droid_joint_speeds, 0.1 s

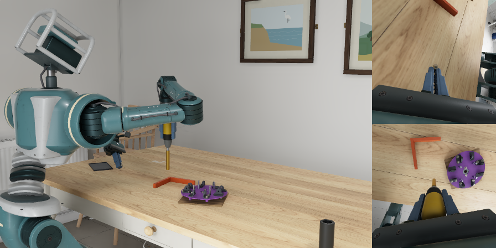R joints 96 40 -79 103 -82 103 40, 442 -160 240, 0 0 -100, 41 -91 0, 36. L joints 40 34 -28 77 86 -102 133, 478 204 51, -21 -63 -75, -90 -17 40, 4. Torso joints 328. Base. Camera -783 -1405 543, 72 68 -14, 68 -73 0

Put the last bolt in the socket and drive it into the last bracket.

[0.04, -0.67, -0.03, -0.33, -0.06, -0.06, 0.34, 1.00, -0.08, -0.48, 0.09, -0.29, 0.34, 0.15, -0.88, 1.00, 0.001, 0.000, 0.000, 0.00]
